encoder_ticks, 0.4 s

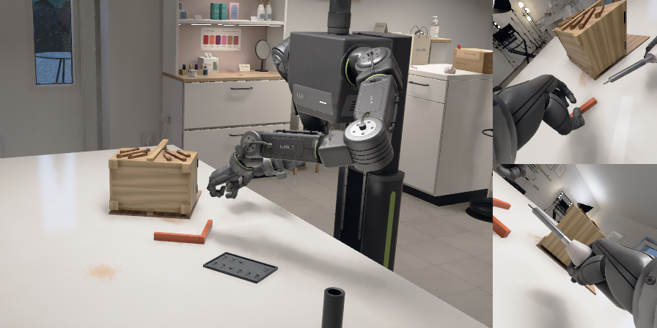R joints -30 4 -41 121 -80 -69 75, 322 -101 63, 44 -24 -87, 76 -41 50, 0, tips 14 41 101, 19 46 104, 4 30 99, -11 40 103, -23 38 90. L joints 54 48 -82 116 50 -45 37, 427 59 97, -15 -17 -97, -76 65 0, 3, tips 15 -28 90, 15 -51 91, 6 -37 62, -9 -34 55, -18 -33 50. Torso joints 747. Base. Camera 1152 1484 622, -47 -84 -26, -88 48 4
1703,2093,1583,3427,1139,1260,2901,0,14,41,101,19,46,104,4,30,99,-11,40,103,-23,38,90,2658,2592,1115,3367,2618,1532,2464,3,15,-28,90,15,-51,91,6,-37,62,-9,-34,55,-18,-33,50,747,0,0,2048

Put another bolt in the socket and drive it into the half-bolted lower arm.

1709,2148,1568,3465,1117,1296,2845,0,18,56,94,16,29,96,4,29,98,-11,40,103,-22,37,90,2660,2683,1101,3238,2773,1663,2288,4,15,-28,90,15,-51,91,6,-37,62,-9,-34,55,-18,-33,49,747,0,0,2048
